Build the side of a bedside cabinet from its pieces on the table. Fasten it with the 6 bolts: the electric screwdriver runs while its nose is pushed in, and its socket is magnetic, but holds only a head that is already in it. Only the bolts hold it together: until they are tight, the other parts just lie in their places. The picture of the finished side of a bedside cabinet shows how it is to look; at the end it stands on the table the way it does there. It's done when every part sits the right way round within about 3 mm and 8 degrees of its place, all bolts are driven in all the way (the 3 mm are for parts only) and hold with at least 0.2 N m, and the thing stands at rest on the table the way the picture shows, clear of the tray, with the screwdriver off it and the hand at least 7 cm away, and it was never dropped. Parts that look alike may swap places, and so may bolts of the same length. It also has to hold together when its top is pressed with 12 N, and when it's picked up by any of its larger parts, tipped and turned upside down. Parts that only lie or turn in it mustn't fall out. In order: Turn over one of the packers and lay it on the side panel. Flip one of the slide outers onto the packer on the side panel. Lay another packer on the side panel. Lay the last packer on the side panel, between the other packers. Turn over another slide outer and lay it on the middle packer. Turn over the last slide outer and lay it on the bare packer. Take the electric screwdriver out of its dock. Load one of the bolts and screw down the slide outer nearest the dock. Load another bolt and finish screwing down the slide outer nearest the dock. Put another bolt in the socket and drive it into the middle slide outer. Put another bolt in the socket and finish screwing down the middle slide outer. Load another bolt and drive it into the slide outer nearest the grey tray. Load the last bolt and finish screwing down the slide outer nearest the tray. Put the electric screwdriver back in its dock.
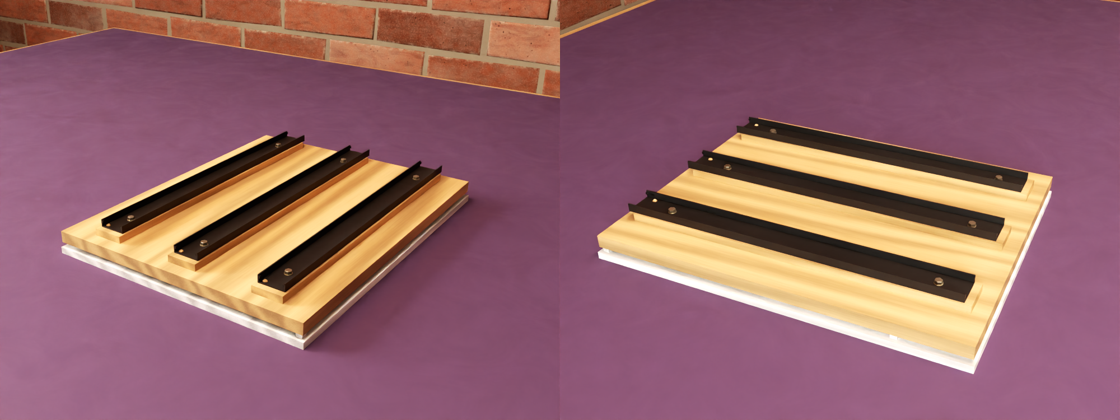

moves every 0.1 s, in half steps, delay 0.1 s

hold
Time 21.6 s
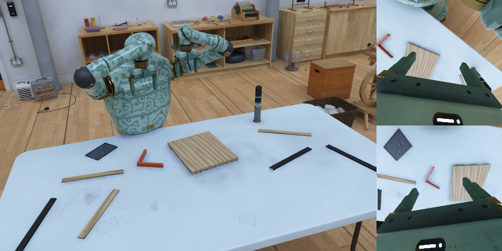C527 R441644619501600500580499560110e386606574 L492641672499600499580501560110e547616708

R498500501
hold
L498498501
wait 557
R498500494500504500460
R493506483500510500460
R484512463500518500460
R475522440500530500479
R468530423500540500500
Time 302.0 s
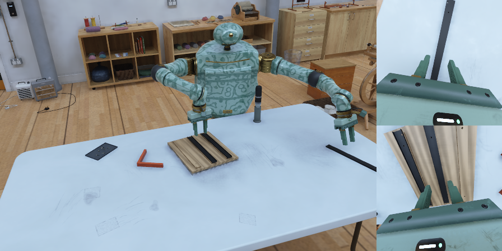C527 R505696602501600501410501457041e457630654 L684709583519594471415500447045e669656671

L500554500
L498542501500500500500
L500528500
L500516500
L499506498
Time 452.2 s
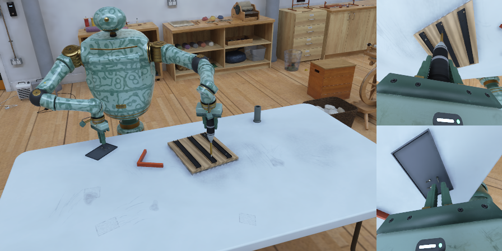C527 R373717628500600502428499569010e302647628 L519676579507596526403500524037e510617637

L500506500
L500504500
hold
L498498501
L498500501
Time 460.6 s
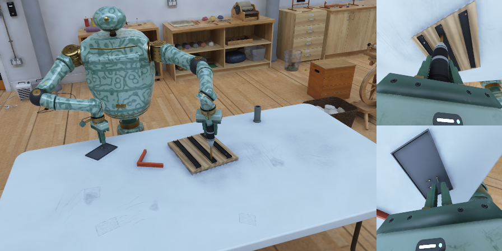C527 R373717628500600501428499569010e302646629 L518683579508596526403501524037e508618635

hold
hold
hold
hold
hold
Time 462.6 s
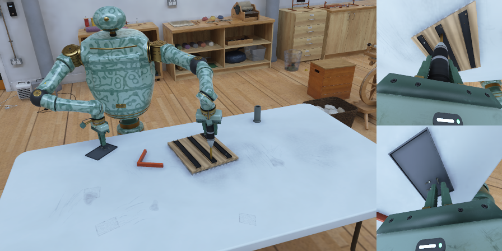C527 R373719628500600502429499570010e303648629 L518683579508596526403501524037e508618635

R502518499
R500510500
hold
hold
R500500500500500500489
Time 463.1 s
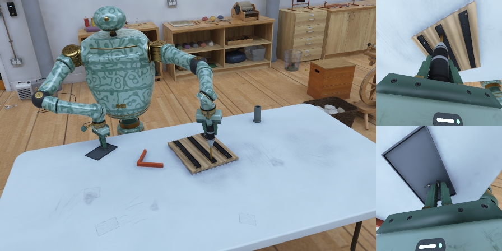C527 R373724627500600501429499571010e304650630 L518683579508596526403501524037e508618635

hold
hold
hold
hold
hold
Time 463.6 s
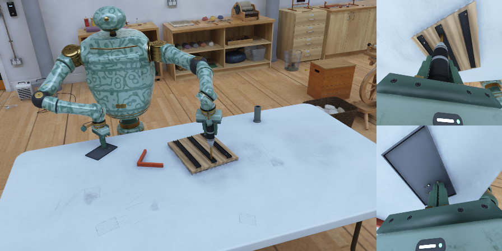C527 R373724627500600501429499571001e304650630 L518683579508596526403501524037e508618635

hold
hold
hold
hold
hold
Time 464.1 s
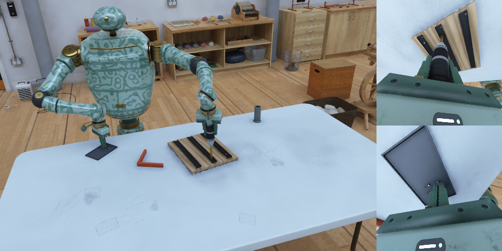C527 R373724627500600501429499571001e304650630 L518683579508596526403501524037e508618635

hold
hold
hold
hold
hold
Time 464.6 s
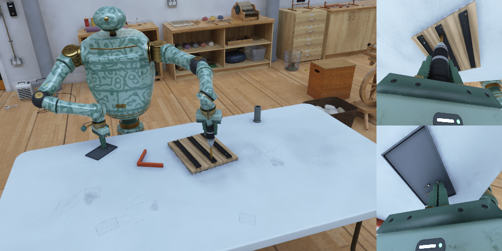C527 R373724627500600501429499571001e304650630 L518683579508596526403501524037e508618635

hold
hold
hold
hold
hold
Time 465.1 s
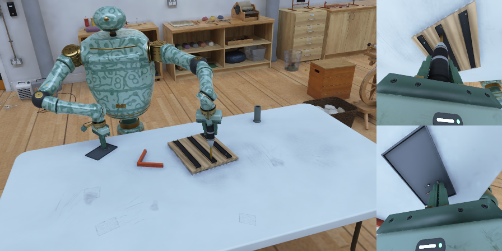C527 R373724627500600501429499571001e304650630 L518683579508596526403501524037e508618635

hold
hold
hold
hold
hold
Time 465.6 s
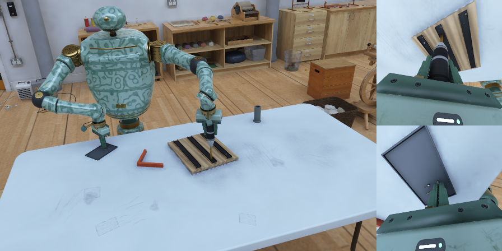C527 R373724627500600501429499571001e304650630 L518683579508596526403501524037e508618635

hold
hold
hold
hold
hold
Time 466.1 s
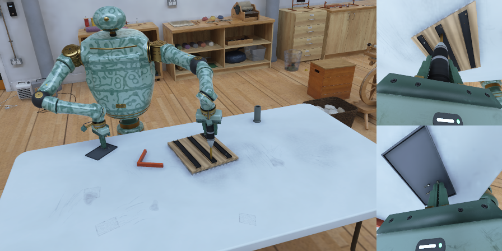C527 R373724627500600501429499571001e304650630 L518683579508596526403501524037e508618635

hold
hold
hold
hold
hold
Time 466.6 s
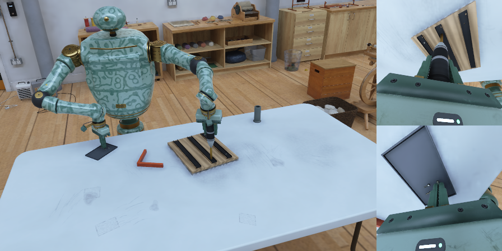C527 R373724627500600501429499571001e304650630 L518683579508596526403501524037e508618635

hold
L501504502
R503492500 L501496502
R506484501499496498500 L500486503
R515474497498484494500 L497476502
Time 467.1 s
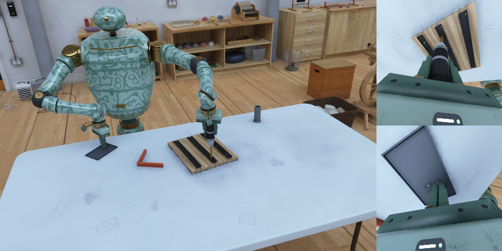C527 R373723627500600501429499571001e304650630 L518682579507596526403501525037e508618636

R529468492498470490500 L492462506500500503500
R544470489496454483500 L476452514500500507500
R556472485492440479500 L460454523502500513500
R563476482490434478500 L436462535504500519500
R567478480487432478500 L419472545504500527500
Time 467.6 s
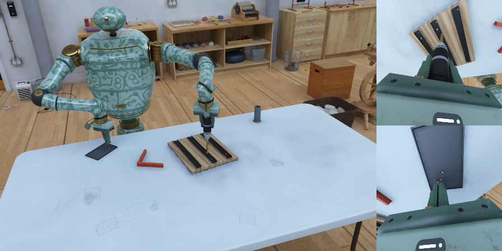C527 R382716625512599500410511543001e305646627 L513673582502597526403496525037e512613639

R566480483483432475500 L412478549503500529500
R565480484480434475500 L408484550503498529500
R563482482477436477500e520488486 L406488551505498531500
R565484481474436477500 L406490551505500531500
R565486481470436477500 L407492548503500529500
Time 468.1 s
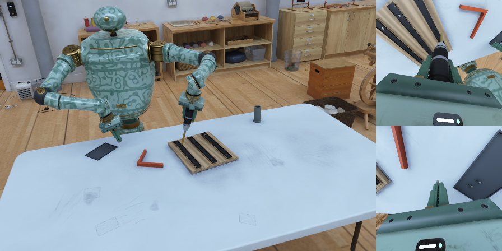C527 R400711619533594498408532479001e312643623 L490669594478593528407471524037e520615648

R565488481467436477500 L407496548502500530500
R565488481464438476500 L413498546501498529500
R565490481462442478500 L422500542501498526500
R565492481458444478500e532496490 L443500530502500520500
R563494482456446479500 L464500518502500513500
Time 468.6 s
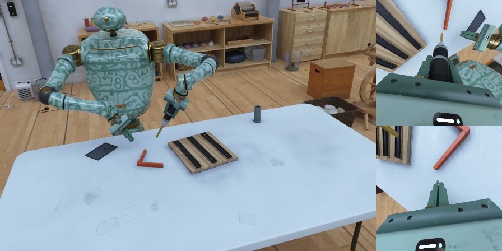C527 R418708612554584496445531423001e319642621 L467669606455585529417449523037e523622655

R562494484456448479500 L483498507
R556496485460456482500 L495498503
R540498491470468485500
R524498496479480491500
R510498498489490495500
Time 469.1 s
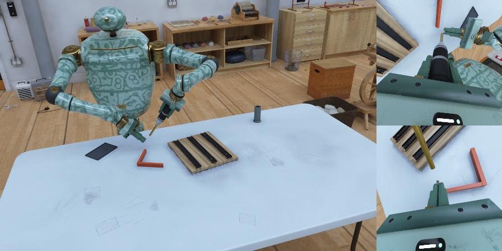C527 R434707607569572494487504401001e328641619 L462669608451582530420444523037e523623656

hold
hold
hold
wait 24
L496500501
L490508502
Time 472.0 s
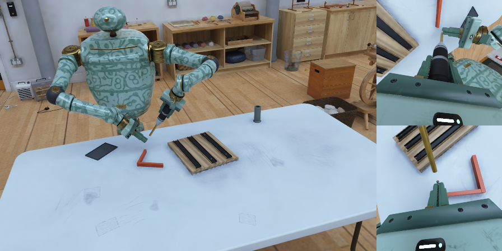C527 R435707607571570494492500400001e329641619 L462669608451582530420444523037e523623656

L486512505
L488512504
L492506503
hold
L500498500
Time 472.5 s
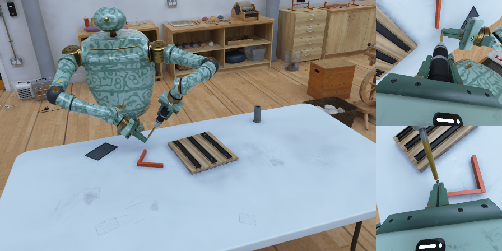C527 R435707607571570494492500400001e329641619 L459672609451582530420444523037e522625655

hold
R498498501
L498496501
hold
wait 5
L498498501506490501500
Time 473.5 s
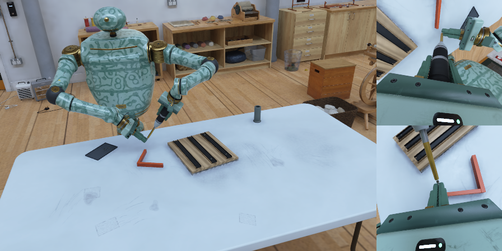C527 R435707607571570494492500400001e329641619 L459673609451582530421444523037e522625655

L494500502514478500500
L494502502522470499500
L494502502522468499500
L496500501522470499500
L498500501520470498500
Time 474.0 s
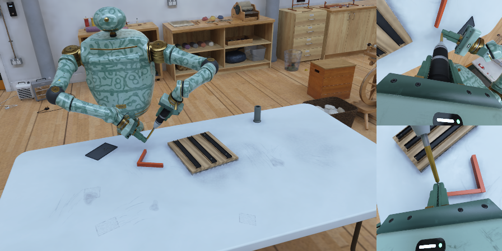C527 R435707607571570494492500400001e329641619 L458673609444577530418443495037e523627656

L500500503509488499500
L501498504491512501500
L498498504481528501500
L497498502477532502500
L497498500477532502500
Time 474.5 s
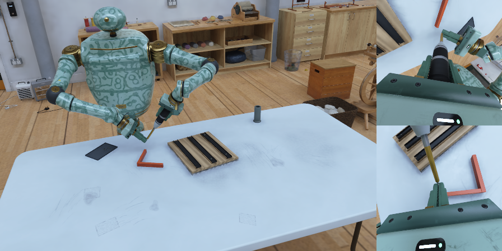C527 R435707607571570494492500400001e329641619 L458674609446578530418443500037e523627656

L499498498478532503500
L500500497478532503500
L500502497478532503500
L502502499478530503500
L501500502478530503500
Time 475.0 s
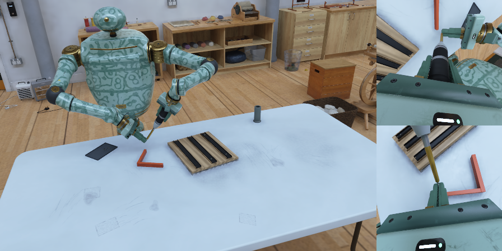C527 R435707607571570494492500400001e329641619 L458674608454584529424446536037e522626654

L502498503478532503500
L501498502477532502500
L500500500478530503500
L500500500478530503500
R501498502 L500500500478532503500
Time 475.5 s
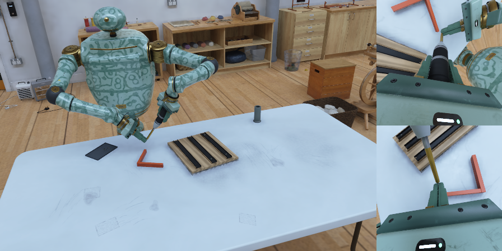C527 R435707607571570494492500400001e329641619 L459675608460589523440455566037e522624654

L500498500480532502500
L499498498480532502500
L499498498480530502500
L500498500484522501500
hold
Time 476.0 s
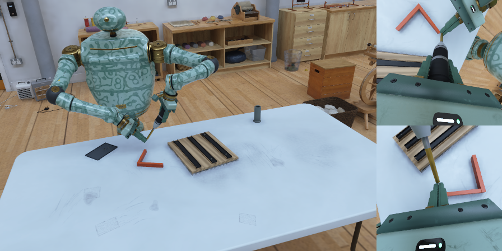C527 R435707607571570494492500400001e329641619 L459675608465592516463470588037e523623655

hold
hold
Le498514501
L498498501
hold
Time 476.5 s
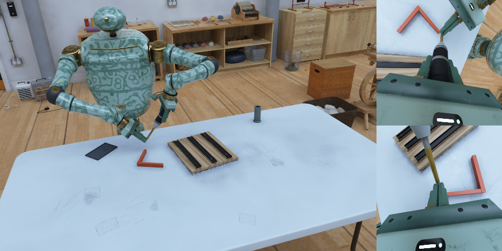C527 R435707607571570494492500400001e329641619 L459675608465592516465472589037e523624656

hold
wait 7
R501500502500500500514
R501500502500500500511
hold
hold
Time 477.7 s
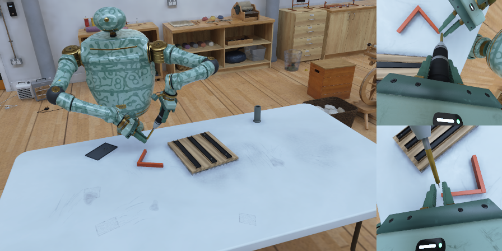C527 R436707607571570494492500400015e329641619 L459675608465592516465472589037e523625656

R497498500
R494492502 L503494500
R490486502498498501497 L506490501
R485480493493492505506 L510484500
R486476480486484508500 L514478502502498499500
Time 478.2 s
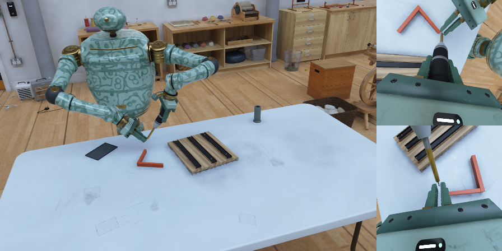C527 R434705607571570494492499400009e328640618 L460675608465592516465472589037e523625656

R500480461475470513500 L526474509505490494500
R514488446465458520500 L540472518508480487500
R517492444458450524500 L554476535513466476500
R513494449457444525500 L565482547519454467500
R504496461458440524500 L569490554520448462500
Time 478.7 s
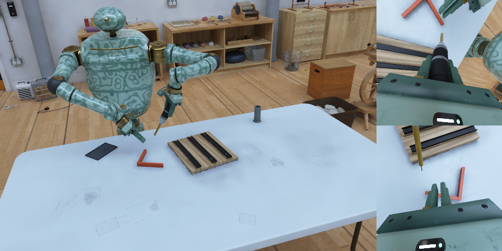C527 R435701596562578495524475406008e338626614 L469669612472595517448471581037e526620661

R494498470461440525500 L572494557518446460500
R483500480464438525500 L572500557515444458500
R475502488466436524500 L569506554511446460500
R464506501468434525500 L558516545509456467500
R454508511471434525500 L543524533504466475500
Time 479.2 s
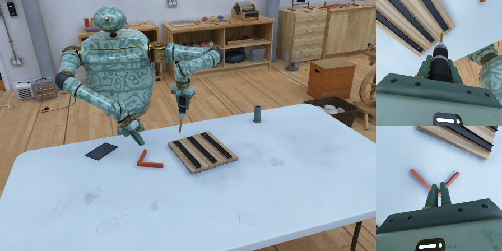C527 R434700588545589497576460448008e347621614 L488669626498597523409489540037e530616673

R443508520476432524500 L523528518501480484500
R433510530480432524500 L509526509501492492500
R424512541482432523500 L502516503
R420514549484434523500 L500506503500500500500
R417514556488436521500 L500500503
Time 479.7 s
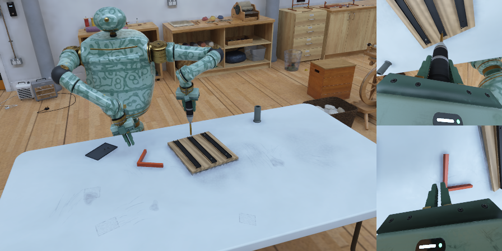C527 R419703595526597498596474513008e344613613 L494676631507596526403500524037e531616676

R418516560492440520500
R416516561494444519500
R419516562495446518500
R423516561499452516500
R431520558500460514500
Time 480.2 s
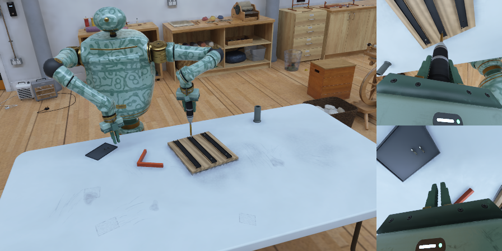C527 R397708611509600499576493564008e337604613 L494676631506596526403500524037e531616676

R446526545501470512500e487512499
R466532531500482507500
R484528516500492503500e494528499
R496520508
R500510503
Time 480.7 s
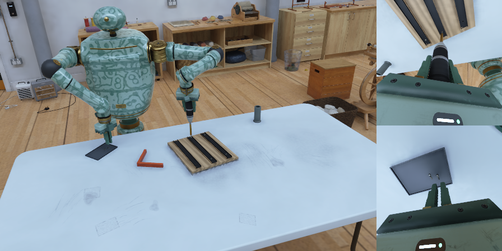C527 R384715622501600500559499581008e335607613 L494676631506597525403500524037e531616676

R498504501
hold
hold
hold
hold
hold
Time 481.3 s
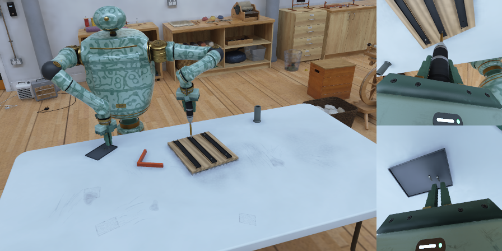C527 R384716622501600500559499581008e335608613 L494676631506597525403500524037e531616676

hold
hold
hold
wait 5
L499500498
L499502498
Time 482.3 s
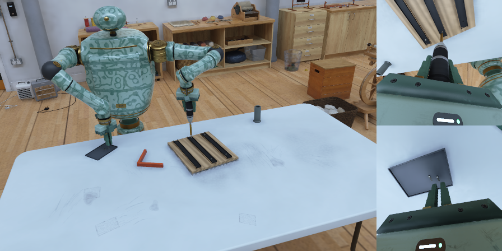C527 R384716622501600500559499581008e335608613 L494676631506597525403500524037e531616676

L499504498
L500504500
L498502501
L498500501
L500500500
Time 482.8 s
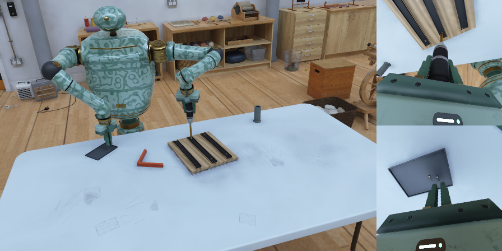C527 R384716622501600500559499581008e335608613 L494678631506597525403500524037e531616676

L501502502
hold
L498496501
hold
hold
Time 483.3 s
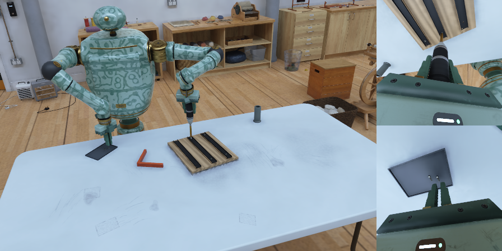C527 R384716622501600500559499581008e335608613 L494678631506597525403500524037e531616676

hold
hold
L500498500
hold
hold
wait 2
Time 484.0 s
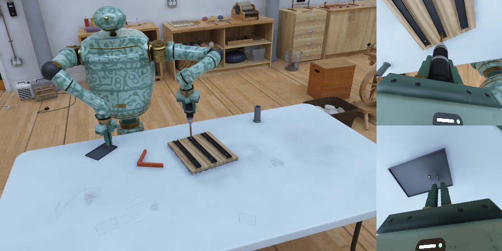C527 R384716622501600500559499581008e335608613 L494679631506596526403500524037e531616676

hold
hold
hold
hold
L498500501
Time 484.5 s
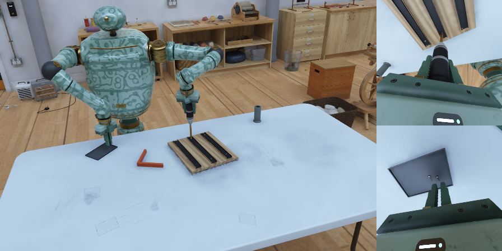C527 R384716622501600500559499581008e335608613 L494679631506596526403500524037e531616676

L498504501
L498506501
L500506500
L500506500
L498506501
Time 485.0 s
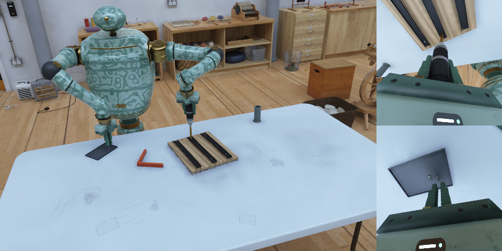C527 R384716622501600500559499581008e335608613 L494680631506596526403500524037e531617676

L498508501
hold
hold
hold
L501504502
